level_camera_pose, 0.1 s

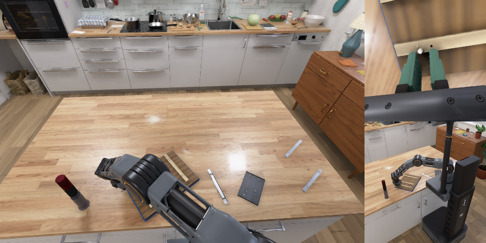R -253 803 433, 27 94 21, 62 0 -78, 16. Base. Camera 829, 0 68 73, 100 0 0
R437701358527594521562500422016 B500500500

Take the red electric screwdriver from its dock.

R436696357527594521562500421056
